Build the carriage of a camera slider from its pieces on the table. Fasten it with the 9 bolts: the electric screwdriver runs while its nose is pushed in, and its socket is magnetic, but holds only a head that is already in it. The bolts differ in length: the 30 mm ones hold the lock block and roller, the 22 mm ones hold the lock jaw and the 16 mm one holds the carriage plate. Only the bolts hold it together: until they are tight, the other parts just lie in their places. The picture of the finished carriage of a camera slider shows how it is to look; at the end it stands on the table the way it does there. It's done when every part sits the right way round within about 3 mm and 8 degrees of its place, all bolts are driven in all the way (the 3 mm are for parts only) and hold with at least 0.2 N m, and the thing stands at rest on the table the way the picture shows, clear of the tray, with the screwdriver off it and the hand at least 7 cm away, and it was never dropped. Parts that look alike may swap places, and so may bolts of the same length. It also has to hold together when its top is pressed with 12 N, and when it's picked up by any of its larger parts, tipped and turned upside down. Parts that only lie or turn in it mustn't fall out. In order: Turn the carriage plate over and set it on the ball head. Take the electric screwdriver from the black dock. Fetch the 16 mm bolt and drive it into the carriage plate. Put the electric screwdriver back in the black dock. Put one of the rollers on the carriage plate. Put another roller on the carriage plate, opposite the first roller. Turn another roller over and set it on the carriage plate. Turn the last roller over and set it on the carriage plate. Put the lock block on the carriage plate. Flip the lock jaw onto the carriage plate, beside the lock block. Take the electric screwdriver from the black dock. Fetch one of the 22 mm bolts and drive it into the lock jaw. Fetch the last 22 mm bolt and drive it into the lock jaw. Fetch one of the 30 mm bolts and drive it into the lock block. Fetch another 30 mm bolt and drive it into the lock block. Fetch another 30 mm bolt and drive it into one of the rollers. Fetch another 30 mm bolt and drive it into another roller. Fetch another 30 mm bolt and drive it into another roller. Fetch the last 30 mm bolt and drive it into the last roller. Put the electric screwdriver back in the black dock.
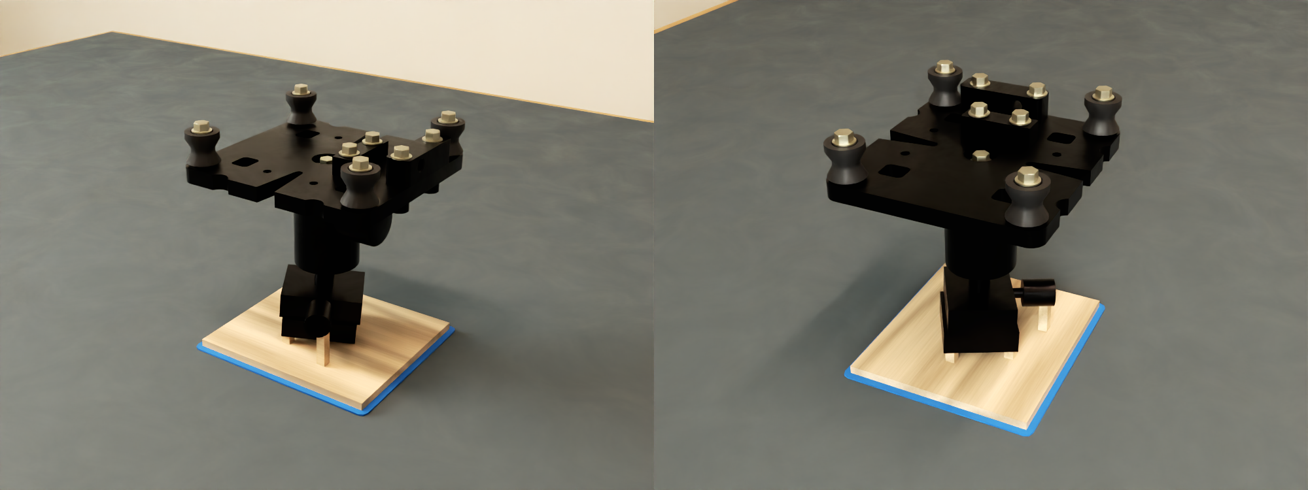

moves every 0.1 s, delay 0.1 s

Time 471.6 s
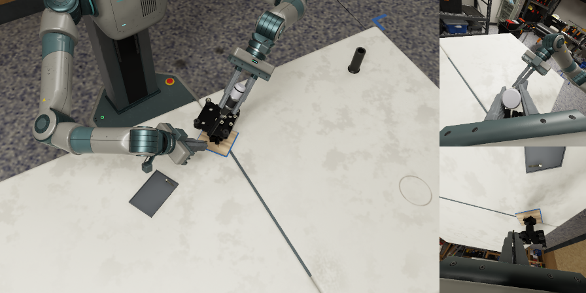C558 R489799439556572541440501580004e377780442 L507770450452559435414453522033e562766568

hold
hold
hold
hold
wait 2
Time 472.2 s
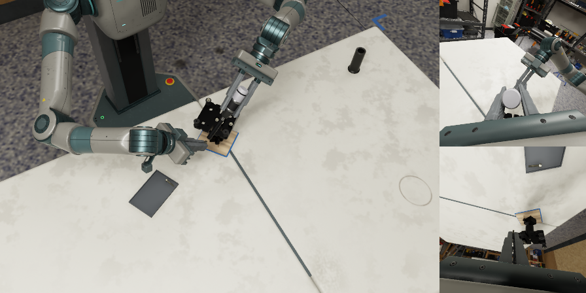C558 R489799439556572541440501580004e377780442 L507770449451557435415453523033e562767568

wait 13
R500498502
R502495503
R504492505
R504492505
R503493504 L500498502501498501500
